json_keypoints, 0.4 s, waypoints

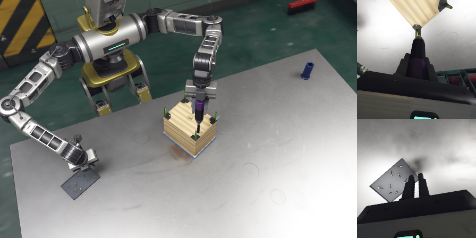R 407 -311 847, -19 21 -96, 16 97 18, 11. L 557 133 1095, 24 -18 -95, 62 79 1, 34. Base. Camera 1176 -326 2148, -49 29 -82, 52 85 -1
{"right": {"points": [429.9, -336.4, 961.6, 404.9, -325.7, 843.7, 409.9, -295.9, 849.4]}, "left": {"points": [527.3, 154.7, 1209.1, 573.2, 153.8, 1095.0, 540.0, 111.7, 1094.6]}, "base": [0.0, 0.0, 0.000]}

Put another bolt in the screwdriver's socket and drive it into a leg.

{"right": {"points": [407.2, -353.2, 949.5, 401.9, -363.9, 829.1, 401.2, -333.2, 830.3]}, "left": {"points": [526.4, 154.7, 1210.5, 569.5, 149.9, 1096.5, 542.5, 115.6, 1096.1]}, "base": [-0.1, 0.0, 0.000]}
